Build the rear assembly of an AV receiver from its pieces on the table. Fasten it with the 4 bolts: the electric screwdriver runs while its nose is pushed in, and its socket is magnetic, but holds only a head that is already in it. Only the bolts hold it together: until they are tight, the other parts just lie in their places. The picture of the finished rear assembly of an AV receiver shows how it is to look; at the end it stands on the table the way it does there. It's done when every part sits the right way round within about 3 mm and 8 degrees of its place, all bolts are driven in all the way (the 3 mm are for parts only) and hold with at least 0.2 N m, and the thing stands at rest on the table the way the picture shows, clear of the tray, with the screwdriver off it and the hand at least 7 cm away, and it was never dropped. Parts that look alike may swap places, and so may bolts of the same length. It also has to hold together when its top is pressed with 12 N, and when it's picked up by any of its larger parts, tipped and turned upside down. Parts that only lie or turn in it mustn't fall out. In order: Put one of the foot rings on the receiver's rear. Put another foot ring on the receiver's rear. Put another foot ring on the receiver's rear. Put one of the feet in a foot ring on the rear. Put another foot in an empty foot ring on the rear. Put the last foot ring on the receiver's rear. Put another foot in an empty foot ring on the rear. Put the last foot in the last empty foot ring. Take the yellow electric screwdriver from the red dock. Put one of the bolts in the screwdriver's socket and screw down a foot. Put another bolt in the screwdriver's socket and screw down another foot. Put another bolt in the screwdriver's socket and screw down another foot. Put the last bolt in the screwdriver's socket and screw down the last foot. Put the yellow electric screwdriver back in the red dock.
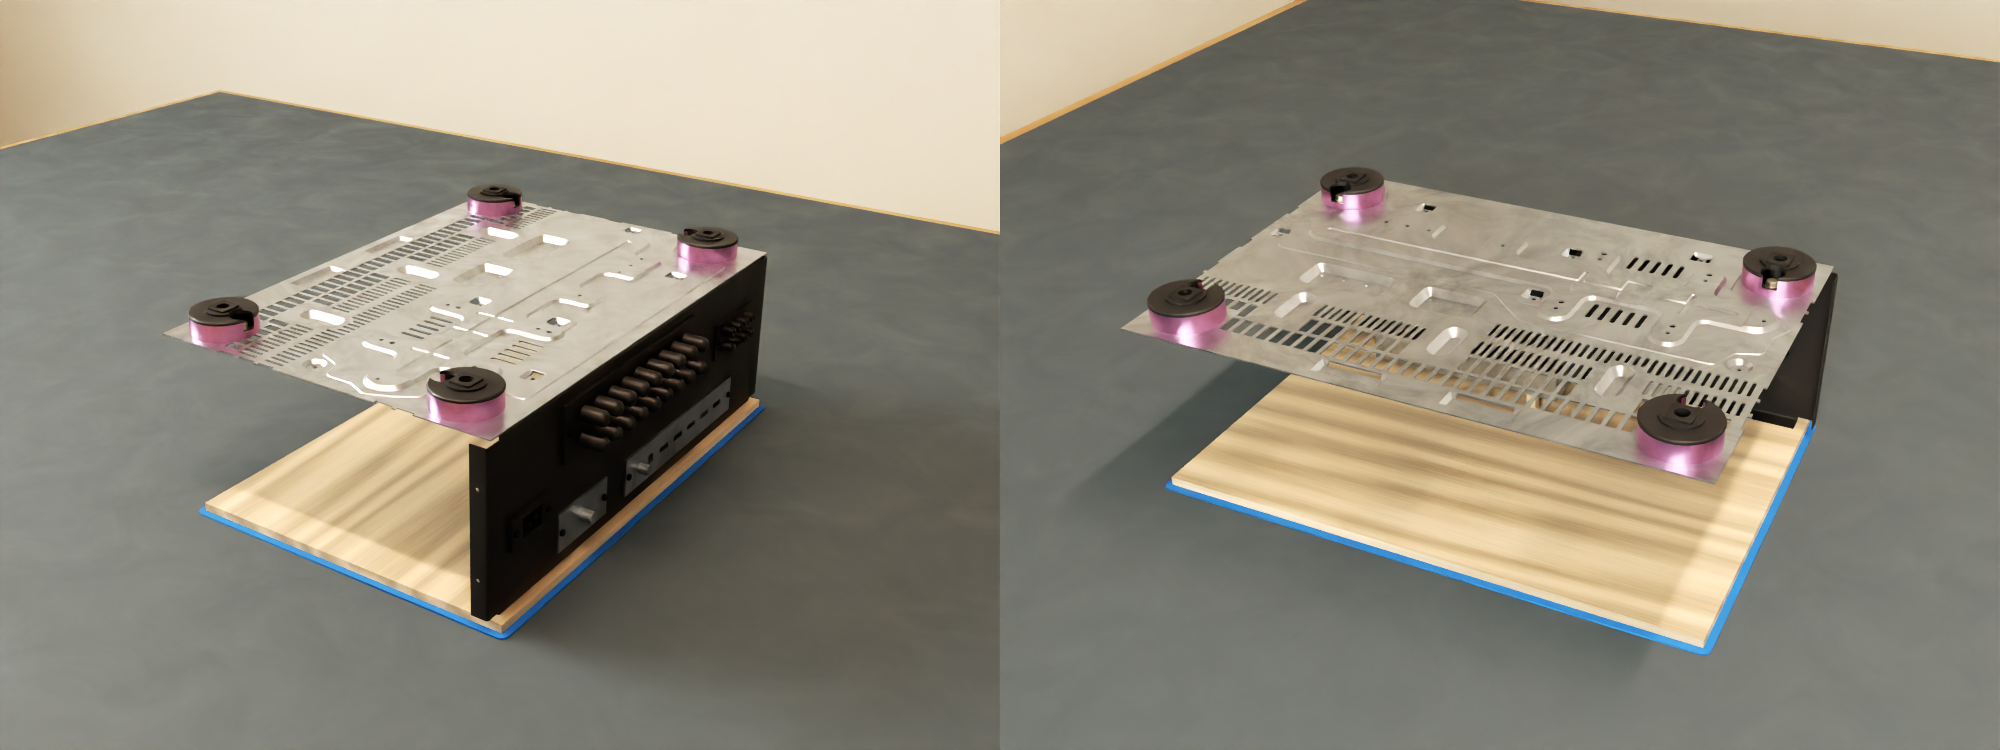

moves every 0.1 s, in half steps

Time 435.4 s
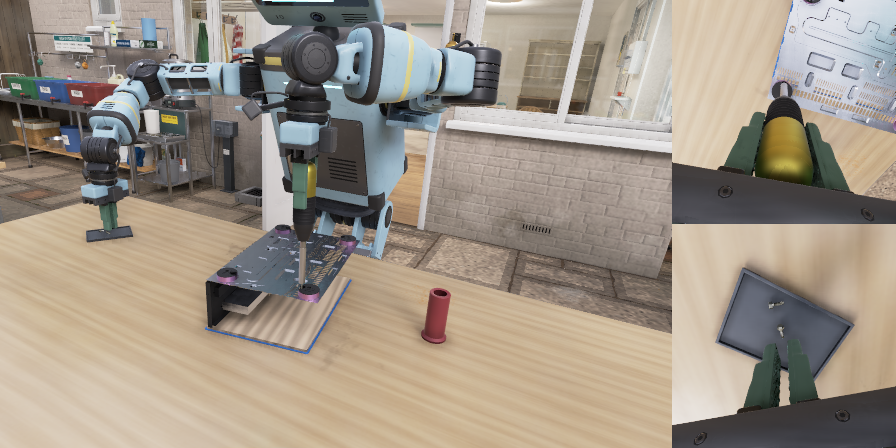C519 R348611530500600500536500593009e357514595 L489549416500600499524501597036e558498450

hold
L500500500
hold
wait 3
L501500501
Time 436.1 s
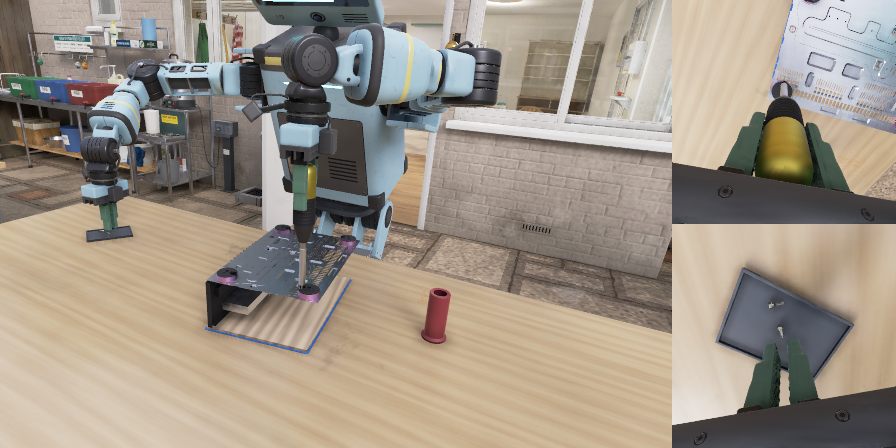C519 R348611530500600500536500593009e357514595 L489550416500600499524501597036e558498450

L501504501
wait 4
L500498500
hold
hold
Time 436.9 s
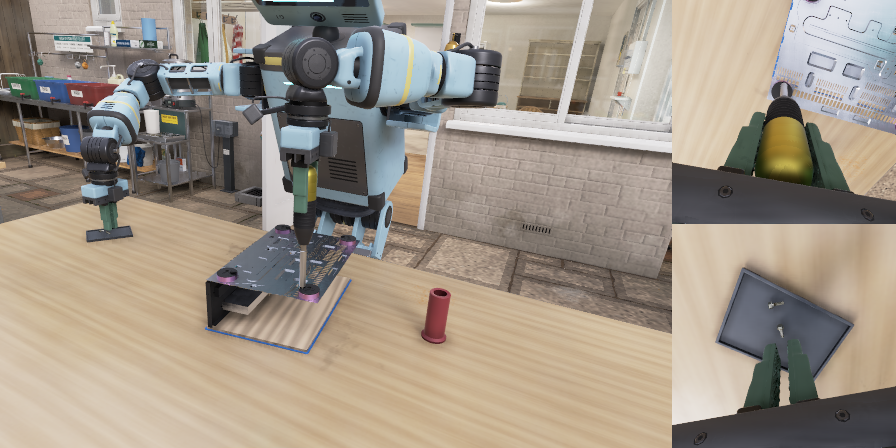C519 R348611530500600500536500593009e357514595 L489551416500600499524501597036e559499450

L499500501
L499502501
hold
L501500501
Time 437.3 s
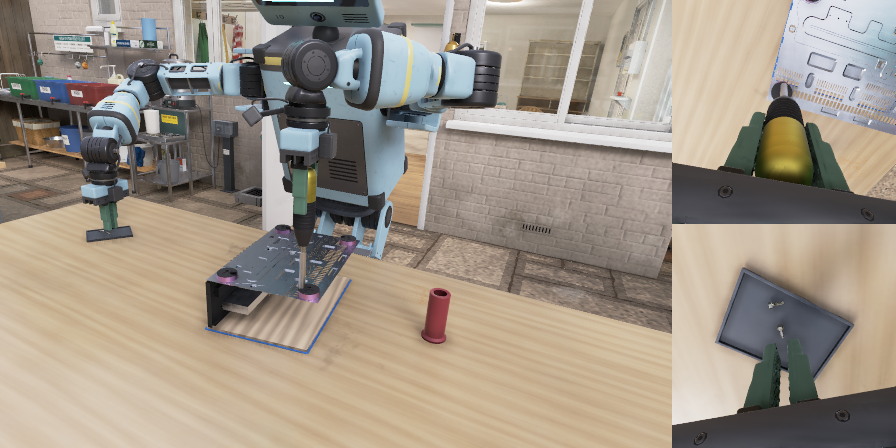C519 R348611530500600500536500593009e357514595 L489552416500600499524501597036e559499449

L501502501
L500502500
hold
hold
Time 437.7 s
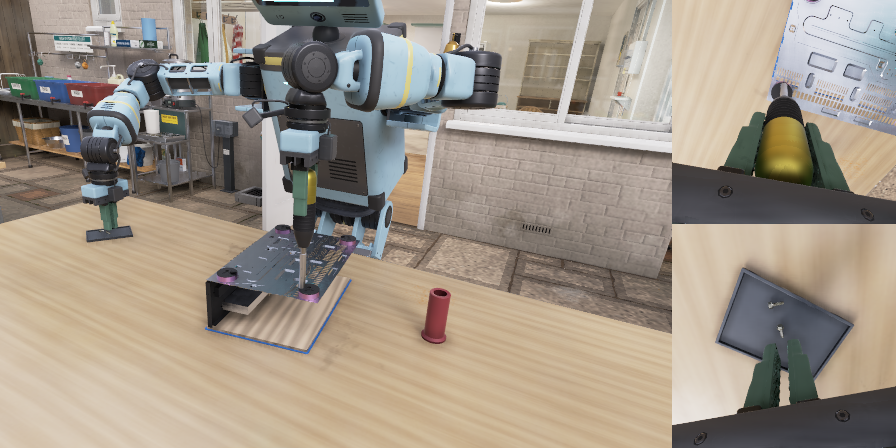C519 R348611530500600500536500593009e357514595 L489552416500600499524501597036e559499449

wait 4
L500502500
L500508500
L501514501
hold
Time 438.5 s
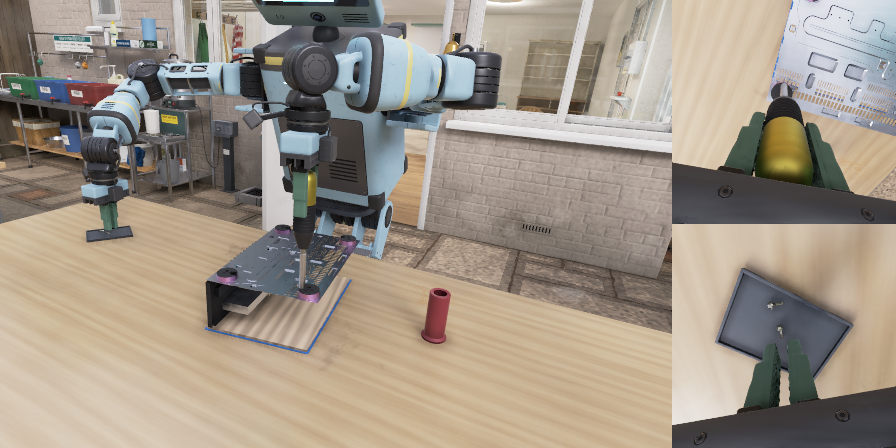C519 R348611530500600500536500593009e357514595 L489553416500600499524501597036e559500449

L500510500
R500500500 L500510500
L500512500
L500512500500500500500
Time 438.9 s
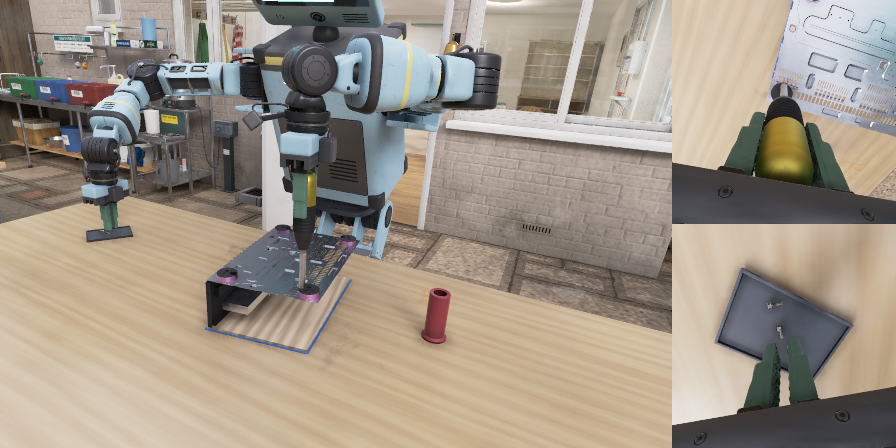C519 R348611530500600500536500593009e357514595 L489553416500600499524501597036e559500449

L500512500
L500512500
hold
hold
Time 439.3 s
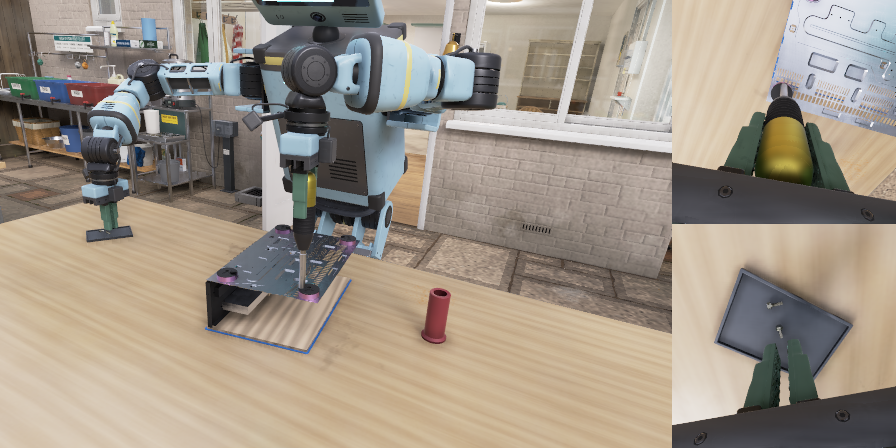C519 R348611530500600500536500593009e357514595 L489553417500600499524501597036e559500449

L500514500
hold
hold
hold
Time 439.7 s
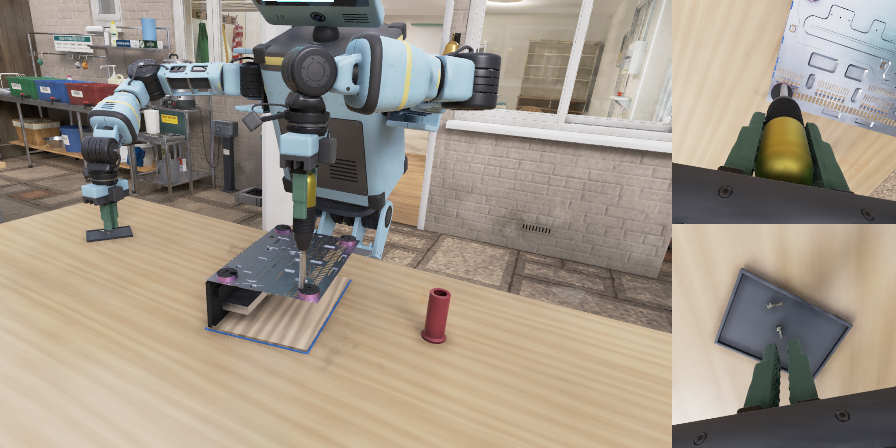C519 R348611531500600500536500593009e357514595 L489554417500600499524501597036e559500449

hold
hold
hold
hold
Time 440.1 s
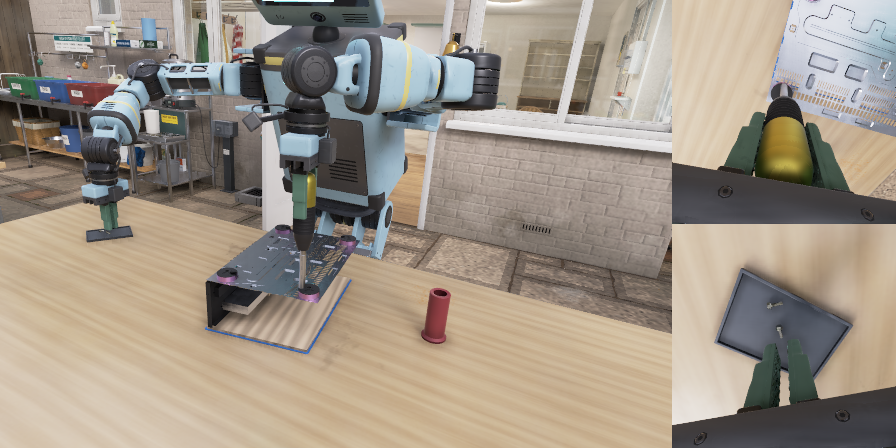C519 R348611530500600500536500593009e357514595 L489554417500600499524501597036e559500449

L500514500
hold
hold
hold
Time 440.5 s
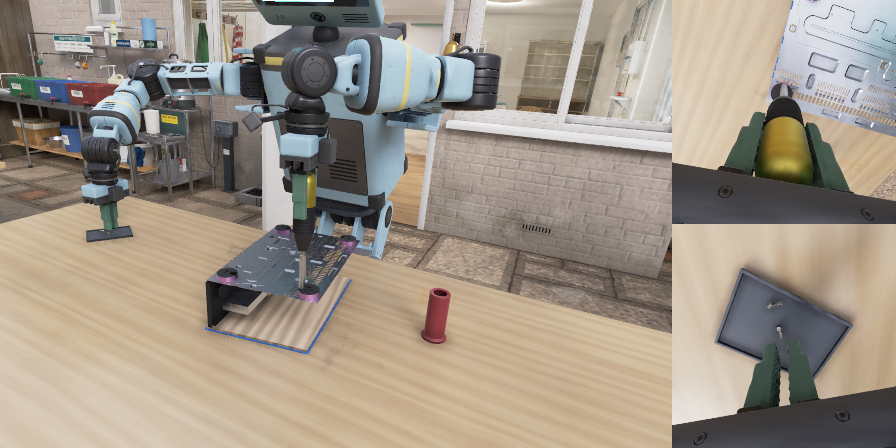C519 R348611530500600500536500593009e357514595 L489554417500600499524501597036e559500449

L501514499
hold
hold
L500514500
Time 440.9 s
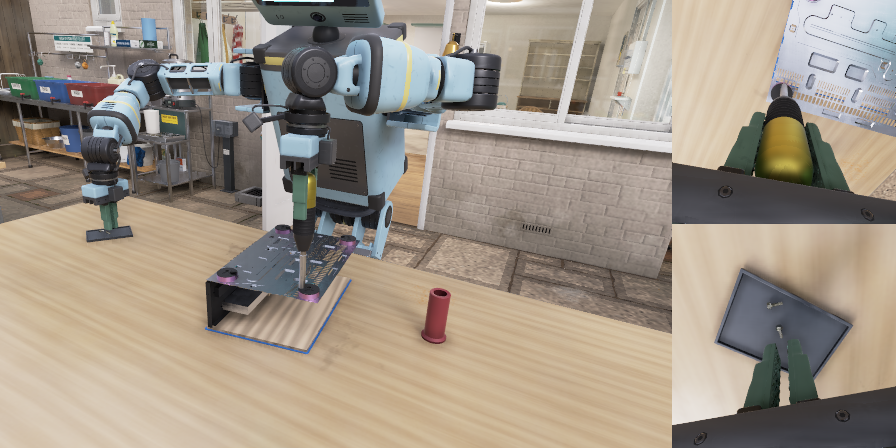C519 R348611530500600500536500593009e357514595 L489554416500600499524501597036e559500449

hold
hold
hold
L500514500
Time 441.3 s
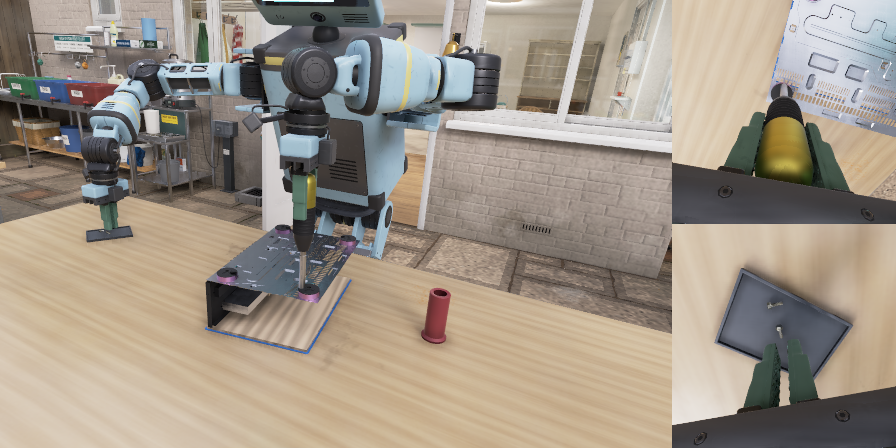C519 R348611530500600500536500593009e357514595 L489554417500600499524501597036e559500449

hold
hold
L500516500
hold
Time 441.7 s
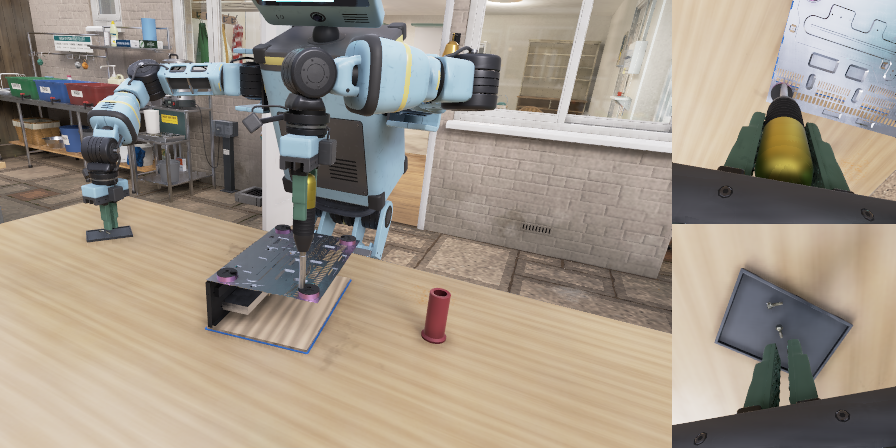C519 R348611530500600499536500593009e357514595 L489554417500600499524501597036e559500449

L501514499
hold
hold
L500514500
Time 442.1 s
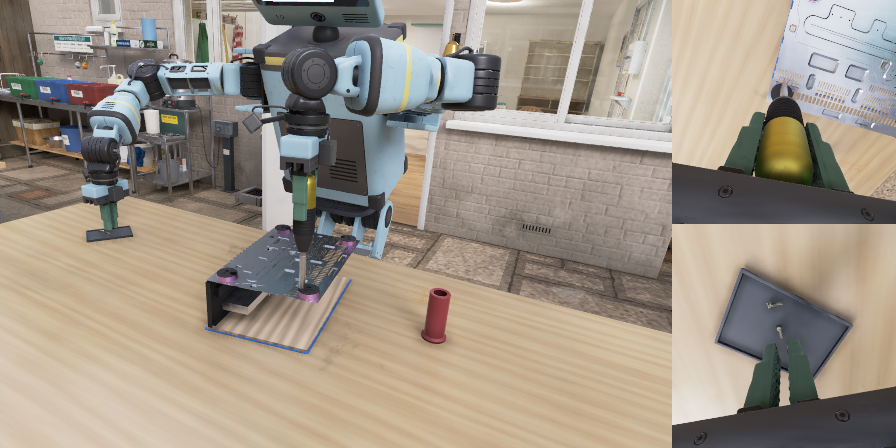C519 R348611530500600500536500593009e357514595 L489554416500600499524501597036e559500449

hold
hold
hold
L500516500
